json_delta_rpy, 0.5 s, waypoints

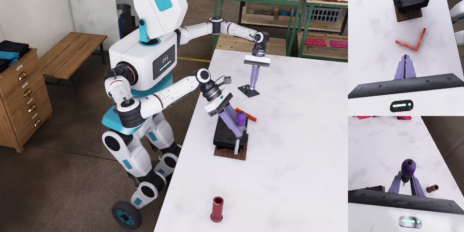R 592 -197 1035, 70 -3 -71, -4 -100 1, 29. L 483 338 899, 6 -37 -92, -98 -20 1, 4. Base. Camera 853 -1211 1883, -38 70 -61, 88 48 0

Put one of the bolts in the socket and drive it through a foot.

{"right": {"position": {"x": -15.3, "y": 125.5, "z": 20.4}, "rotation": {"roll": 0.4, "pitch": -0.1, "yaw": 35.3}, "grip": 0.00}, "left": {"position": {"x": 32.6, "y": -140.6, "z": 17.1}, "rotation": {"roll": -22.5, "pitch": -4.2, "yaw": -0.1}, "grip": 0.00}}
